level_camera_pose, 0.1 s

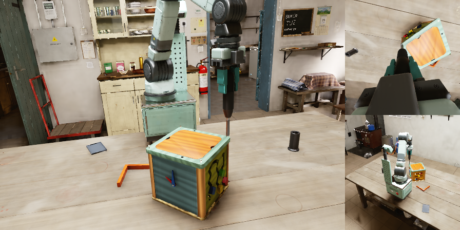R 164 170 720, 1 100 0, -86 1 -51, 35. Camera 536, -2 33 95, 100 6 0
R541543430501600500414501449035

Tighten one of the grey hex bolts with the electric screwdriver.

R541544430499600502414500449025
